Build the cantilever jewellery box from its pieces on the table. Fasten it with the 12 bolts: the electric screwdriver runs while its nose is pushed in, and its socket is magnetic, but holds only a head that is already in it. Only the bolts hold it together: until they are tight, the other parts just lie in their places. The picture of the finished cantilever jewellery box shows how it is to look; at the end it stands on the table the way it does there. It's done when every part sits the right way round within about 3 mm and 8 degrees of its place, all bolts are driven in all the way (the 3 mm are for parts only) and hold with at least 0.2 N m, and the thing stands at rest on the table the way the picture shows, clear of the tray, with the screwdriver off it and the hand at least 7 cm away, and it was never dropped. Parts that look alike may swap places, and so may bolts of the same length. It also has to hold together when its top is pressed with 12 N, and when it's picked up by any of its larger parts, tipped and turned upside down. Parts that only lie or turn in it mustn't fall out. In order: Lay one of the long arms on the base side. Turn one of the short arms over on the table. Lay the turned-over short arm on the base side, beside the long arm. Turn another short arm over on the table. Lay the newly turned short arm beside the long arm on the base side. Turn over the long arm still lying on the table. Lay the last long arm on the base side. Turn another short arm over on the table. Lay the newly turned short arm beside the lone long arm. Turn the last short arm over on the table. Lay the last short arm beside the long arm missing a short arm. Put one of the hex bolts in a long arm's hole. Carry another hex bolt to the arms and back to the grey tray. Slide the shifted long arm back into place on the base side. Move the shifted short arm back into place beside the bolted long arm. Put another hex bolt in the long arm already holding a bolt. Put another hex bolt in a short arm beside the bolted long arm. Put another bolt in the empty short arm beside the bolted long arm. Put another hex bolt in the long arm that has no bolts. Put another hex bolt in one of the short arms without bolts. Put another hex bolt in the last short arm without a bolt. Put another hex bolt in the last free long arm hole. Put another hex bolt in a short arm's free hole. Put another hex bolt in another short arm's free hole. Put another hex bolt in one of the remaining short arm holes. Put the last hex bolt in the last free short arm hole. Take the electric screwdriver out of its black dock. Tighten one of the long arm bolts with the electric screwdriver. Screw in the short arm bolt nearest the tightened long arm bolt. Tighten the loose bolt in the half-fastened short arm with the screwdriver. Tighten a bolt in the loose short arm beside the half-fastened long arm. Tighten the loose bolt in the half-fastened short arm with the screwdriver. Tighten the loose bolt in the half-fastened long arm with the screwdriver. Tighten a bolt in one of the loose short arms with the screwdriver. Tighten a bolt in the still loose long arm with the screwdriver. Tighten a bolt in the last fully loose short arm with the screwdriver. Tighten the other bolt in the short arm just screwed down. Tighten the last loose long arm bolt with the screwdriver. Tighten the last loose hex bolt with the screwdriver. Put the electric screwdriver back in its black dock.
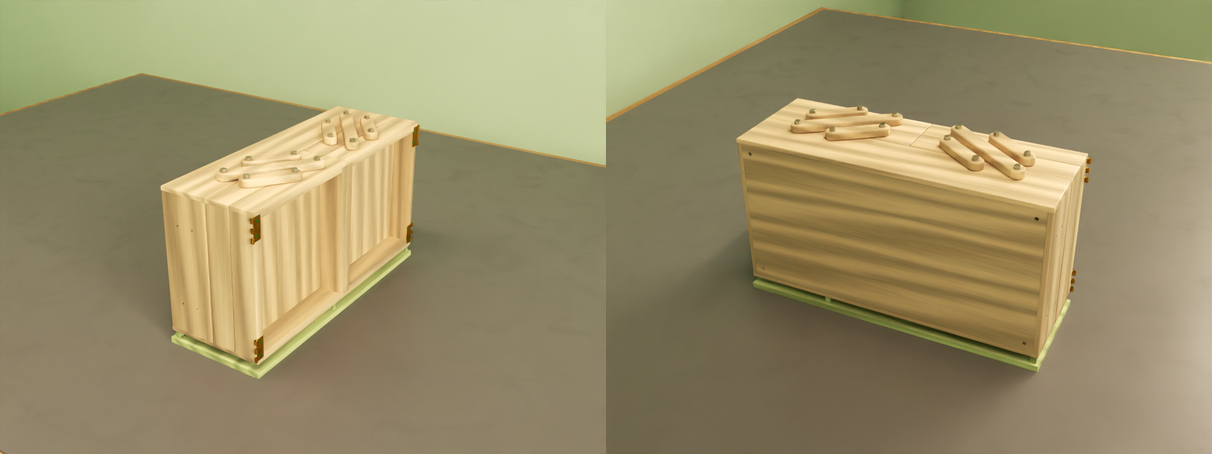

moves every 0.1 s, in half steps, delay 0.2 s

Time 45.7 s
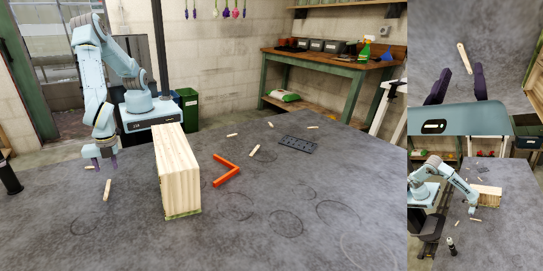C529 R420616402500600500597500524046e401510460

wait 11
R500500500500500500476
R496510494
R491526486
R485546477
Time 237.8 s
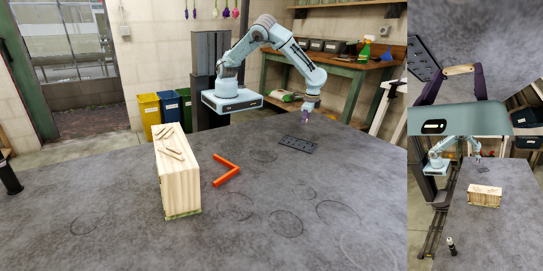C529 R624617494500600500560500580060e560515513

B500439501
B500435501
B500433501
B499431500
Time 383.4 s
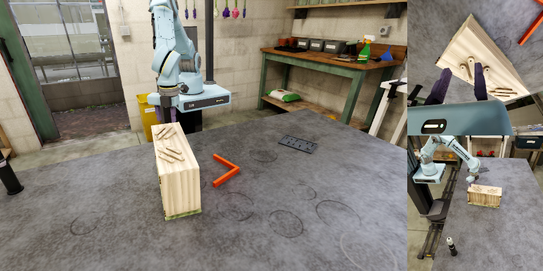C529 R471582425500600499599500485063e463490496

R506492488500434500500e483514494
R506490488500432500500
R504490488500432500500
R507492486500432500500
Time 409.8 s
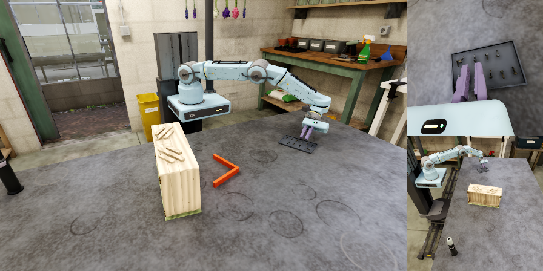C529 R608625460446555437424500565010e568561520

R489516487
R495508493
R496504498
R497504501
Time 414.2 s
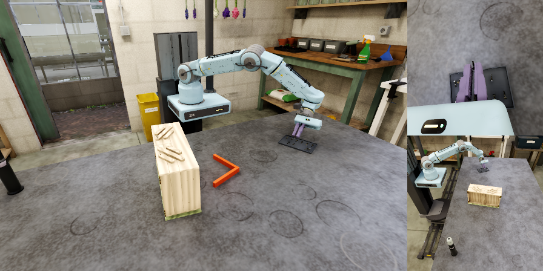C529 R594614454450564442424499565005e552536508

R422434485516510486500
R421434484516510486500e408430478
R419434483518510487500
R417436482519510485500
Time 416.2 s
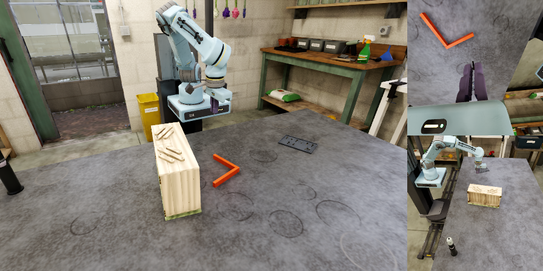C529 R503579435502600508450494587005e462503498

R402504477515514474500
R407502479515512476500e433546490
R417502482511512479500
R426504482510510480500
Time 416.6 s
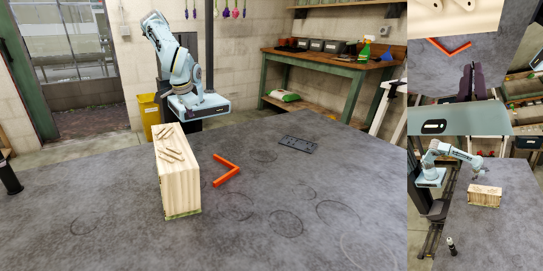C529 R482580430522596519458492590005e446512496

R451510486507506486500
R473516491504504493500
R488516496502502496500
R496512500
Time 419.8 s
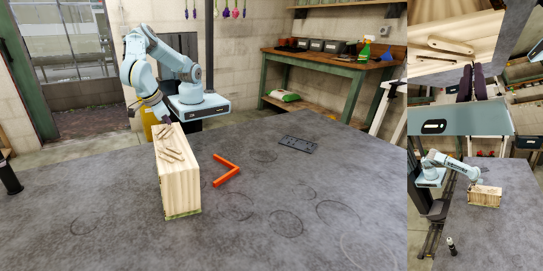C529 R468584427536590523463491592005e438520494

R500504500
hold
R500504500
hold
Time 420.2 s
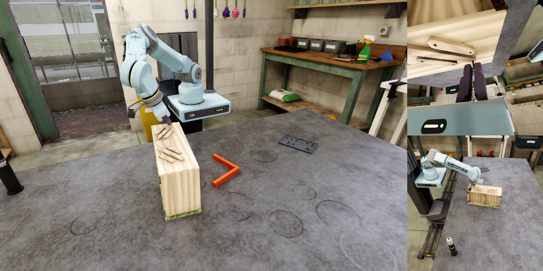C529 R468585427536590523463491592005e438520493

R500506500
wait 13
R498504499
hold
R498502499
hold
R500500500
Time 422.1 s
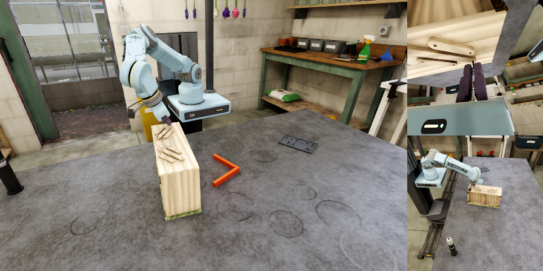C529 R467585426536590523463491592005e438521493

hold
R500502500
R502502501
hold
hold
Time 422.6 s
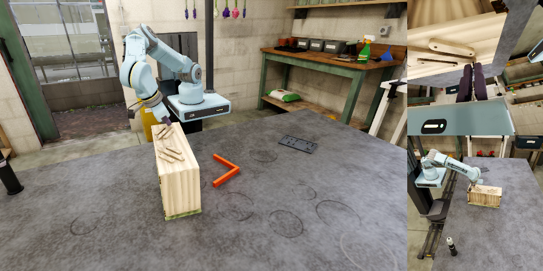C529 R468585426536590523463491592005e438521493

hold
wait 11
R499502502
R498502499502500496500
R498504499503502495500
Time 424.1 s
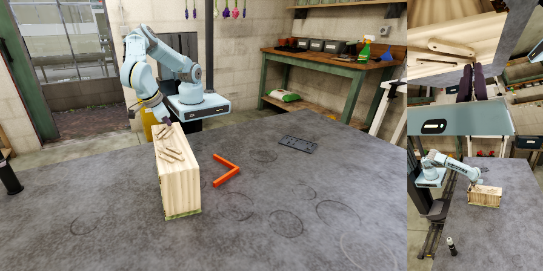C529 R468585427536590523463491592005e438521493

R500508500
R502508501
R502506501
R500506500500504500500
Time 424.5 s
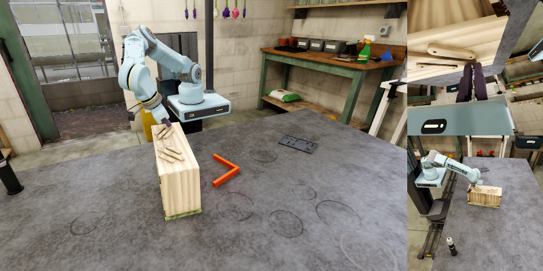C529 R468587426538589524463491593005e437522493

R501506503500516500500
R501506503500530500500
R502506501502534501500
R502506501502534501500
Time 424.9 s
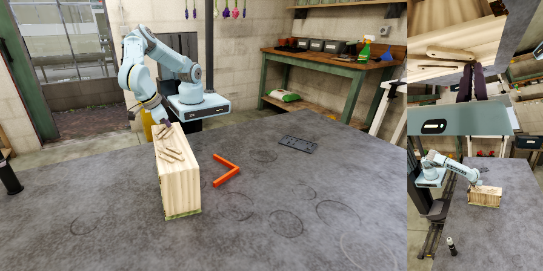C529 R468587427542589518475492596005e436520495

R500506500502536501500
R499504502500538500500
R501504503500536500500
R501506503502536501500e491482522
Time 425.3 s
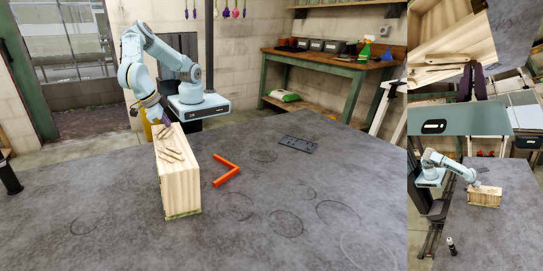C529 R468587427545589507501491600005e433516500

R501506503502534501500
R501506503502534501500
R501506503502536501500
R502506501502536501500
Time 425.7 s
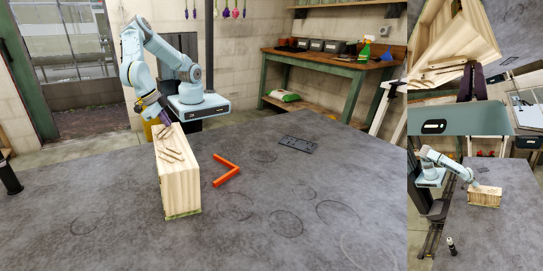C529 R468587427546589495527491596004e432512504

R502506501502536501500
R502504501502536501500
R501504503502536501500
R501504503502536501500
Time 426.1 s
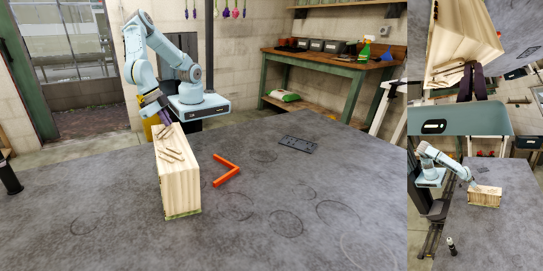C529 R468587427542589482554491584004e434506508

R502506501500534500500
R502506501500536500500
R502506501503536499500
R502506501503536499500
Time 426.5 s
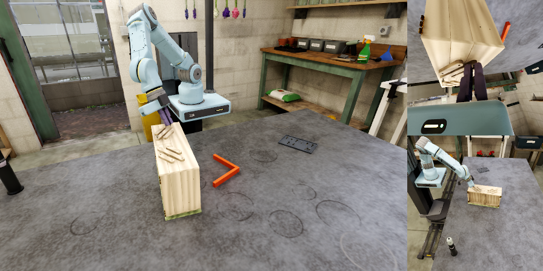C529 R468587427537589472572492569004e439501511

R502506501502536501500
R502506501502532501500
R502506501501518498500
hold
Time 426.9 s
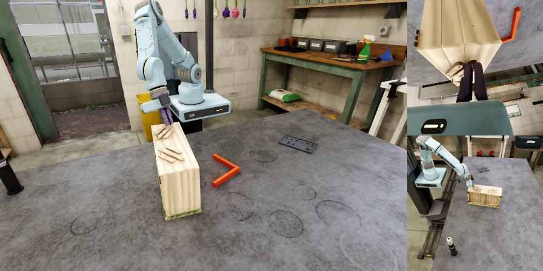C529 R469587427528589464588491547004e446496513

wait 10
R500504500
R502500501
hold
R502500501500500500500
hold
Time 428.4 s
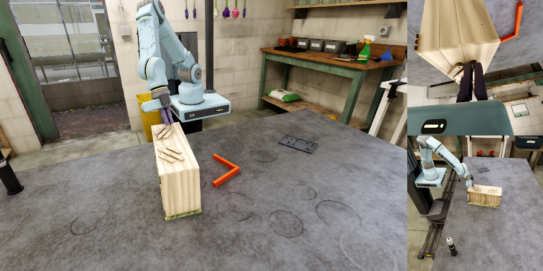C529 R469587427528589464588491546004e446495513

hold
hold
hold
hold
hold
hold
hold
hold
hold
hold
R500498500
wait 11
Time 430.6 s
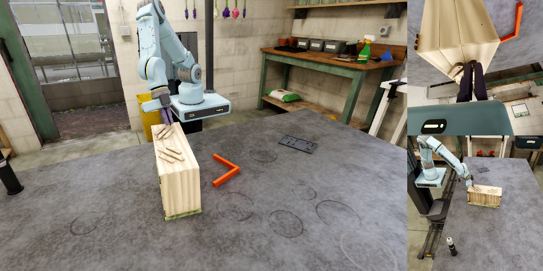C529 R469587427528589464588491546004e446495513

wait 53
R502498501
R502498501500500500514
R502498501500500500504
hold
hold
R499498502
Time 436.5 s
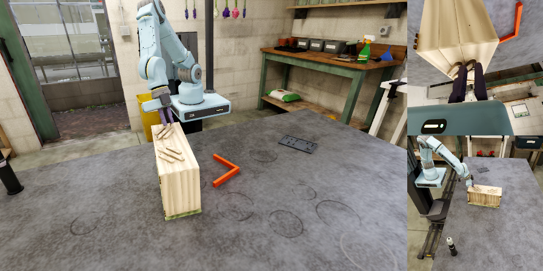C529 R469586427528589464588491546010e447495513

R500486500
R504474502
R513466505504496502500
R526470511507488504500
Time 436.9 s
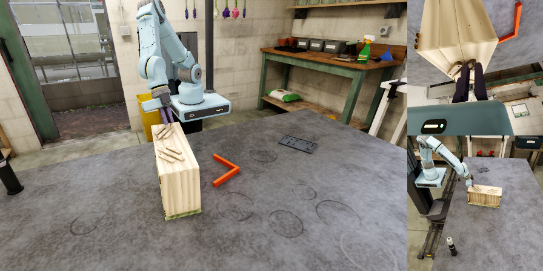C529 R469584428528589464588491546010e447494514

R546482519512480508500
R568492526514474512500
R586494530519468516500
R591494533520464517500
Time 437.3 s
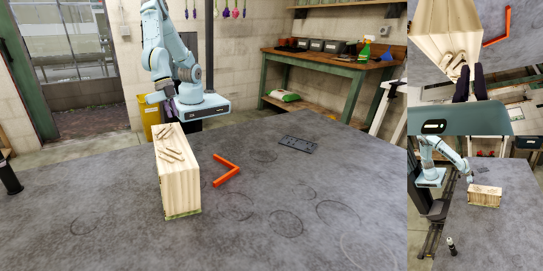C529 R477579431527592473583492555010e454491515

R591496533519464519500
R591496533519464521500
R593496534518462523500
R593494534515462523500
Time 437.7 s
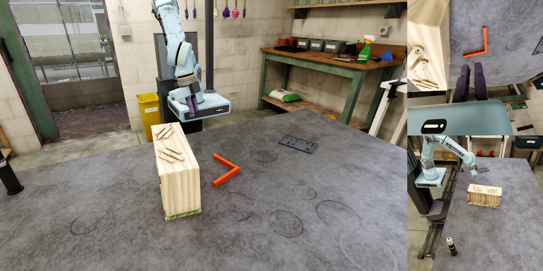C529 R499578439517598495564493576010e467491511

R594494532512464524500e564510481
R592496531511464526500
R592498531510464525500
R594498532510464525500
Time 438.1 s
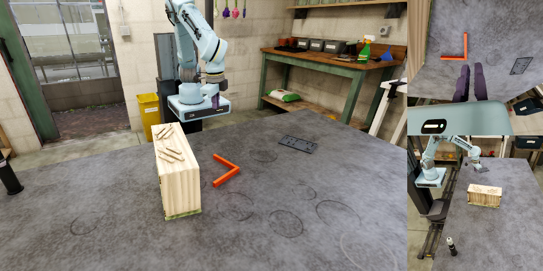C529 R516577445501600506545494589010e481493507

R587498527507466526500
R575498520504470522500
R564502519502474519500
R562506520502476519500
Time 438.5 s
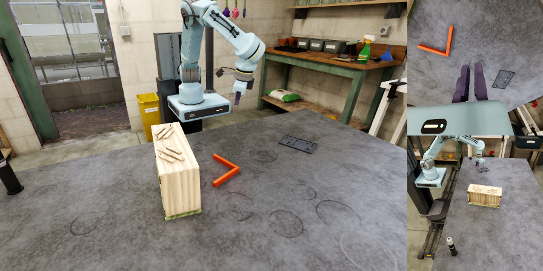C529 R536576452480597509522495598010e498497504

R572514521502472521500
R582522524499468524500
R586528529498466526500
R586534529496466525500
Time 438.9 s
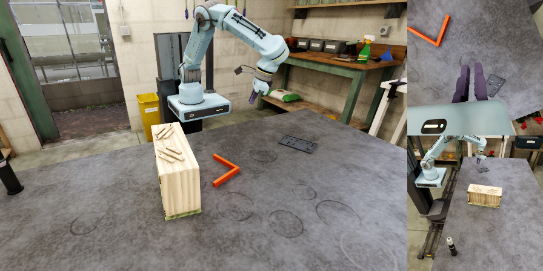C529 R550578456464593505502496600010e514503504

R583544522494468524500
R579552521493470523500e587560511
R578556520493470523500
R574558518492472520500
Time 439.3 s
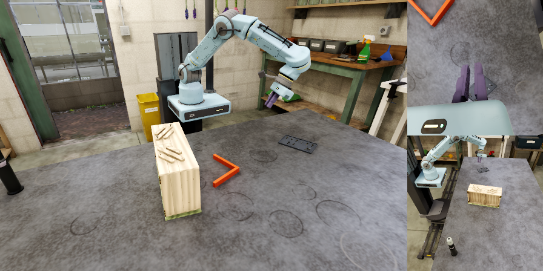C529 R571588462446583489475497597010e534514507

R573560520490472520500
R571564519491472518500
R571568519491472518500
R570568516489474517500
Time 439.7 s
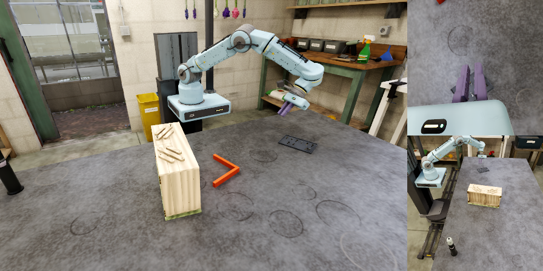C529 R587601466438573471456498590010e552529513

R572568517487474516500
R570564518488476514500
R562560516487478511500
R552554513488480510500
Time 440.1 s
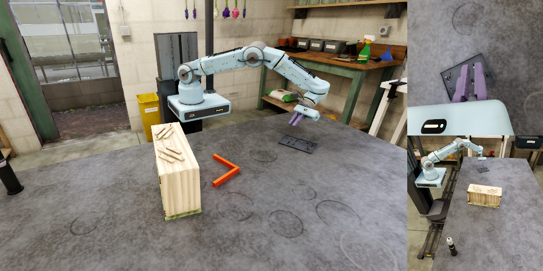C529 R601614470437563455441499581010e567549522

R536540509492486507500
R521526504495492504500
R508516502
R501512503
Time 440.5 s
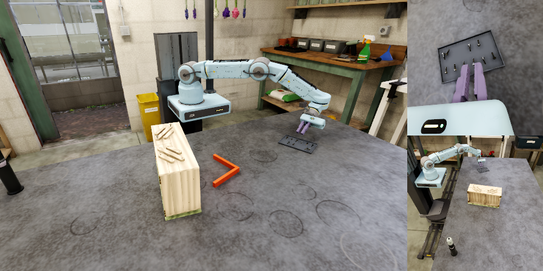C529 R610624472439556444432500573010e573563528

hold
hold
hold
hold
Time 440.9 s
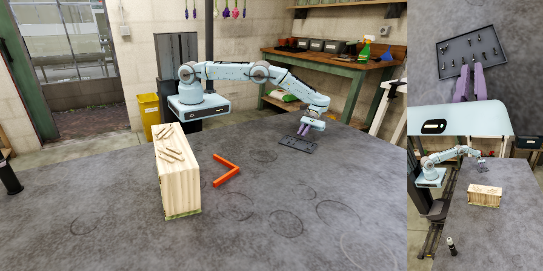C529 R611626473439555443431500573010e573564529

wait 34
R499500497
R491506491500502500500
R483512485500504500500
R481516484500504500500
R484514487
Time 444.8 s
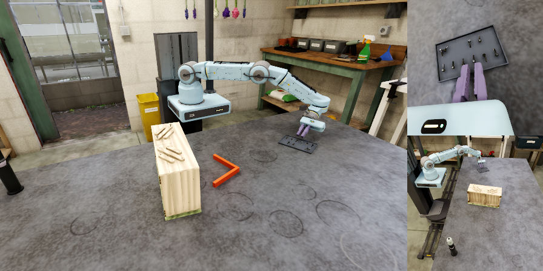C529 R609628470438555444433500574010e572565527

R488510492
R495504497
R498502499
R500504500
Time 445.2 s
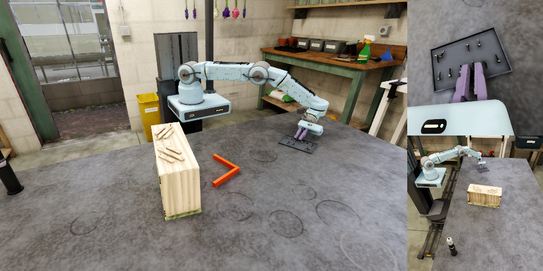C529 R607629469438555444433500574010e571565525

hold
hold
R500502500500500500495
R500502500500500500495
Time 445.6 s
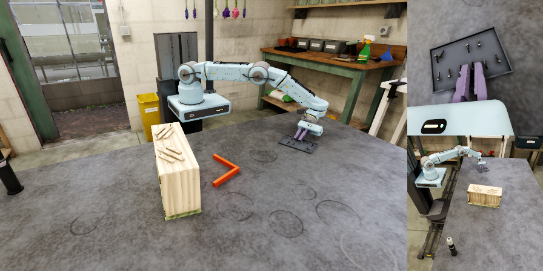C529 R606630469438555444433500574010e571565525

R500502500500500500493
hold
hold
hold
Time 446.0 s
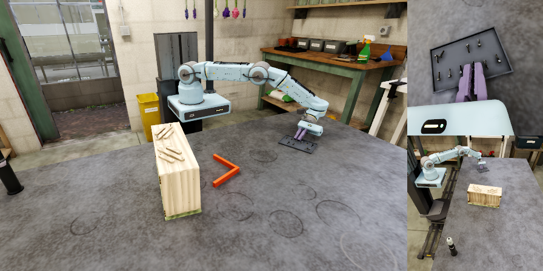C529 R607630469438555444433500574005e571565526

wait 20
R498494499
R496478498e494480490
R486460493504502497500
R461448484508504493500
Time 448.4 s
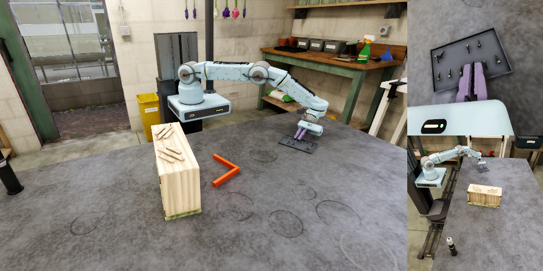C529 R606628469438555444433500574005e571563525

R441436479510504489500
R431432476512506486500
R431434476512506486500
R431432473512506486500
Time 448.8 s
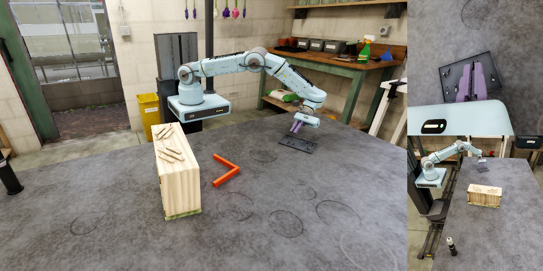C529 R595615465441563450435500576005e561541517

R428434474514504487500e421410462
R425436475514506487500
R423440474512506486500
R426446473513506484500
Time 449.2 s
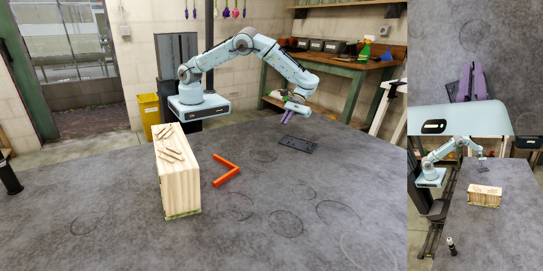C529 R579601459446573458438499579005e544521509

R421444471513506484500
R420448472513506484500
R418452471513506484500e407450488
R417456469514506482500
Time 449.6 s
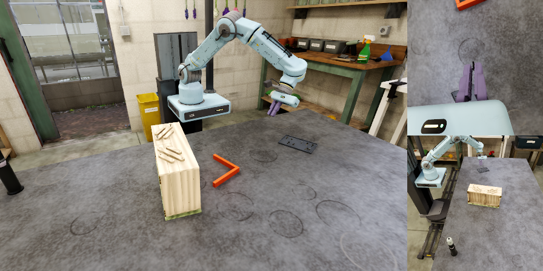C529 R563589453454582467441499581005e525507506

R415462468514506482500
R414470470514506482500
R414478470512506481500
R418484471512506481500
